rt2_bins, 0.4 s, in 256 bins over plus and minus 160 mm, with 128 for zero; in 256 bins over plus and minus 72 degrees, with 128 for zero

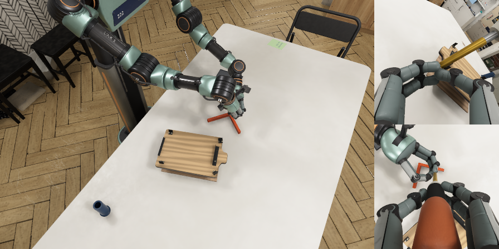R 634 -79 265, 4 39 -92, 91 -38 -12, 18, tips 0 -22 145, 12 15 146, -12 12 146. L 634 -30 154, 39 -83 -41, -57 -56 60, 0, tips 0 6 129, 12 -3 131, -12 -3 130. Base. Camera 829 -682 1088, -32 45 -83, 85 52 -5

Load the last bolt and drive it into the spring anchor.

0 128 128 128 128 128 128 248 128 128 128 128 128 128 128 128 128 128 128 128 128 128 128 255 128 128 128 128 128 128 128 128 128 128 128 128
